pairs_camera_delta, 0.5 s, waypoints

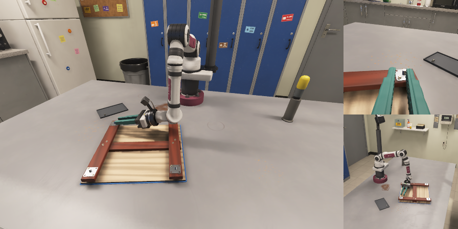R -225 27 688, -95 10 29, 20 -52 83, 17. Camera 434, -2 -85 -52

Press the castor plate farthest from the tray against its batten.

position x=+31 y=-3 z=-12 rotation rx=-0.8 ry=+2.2 rz=-2.9 grip=-3
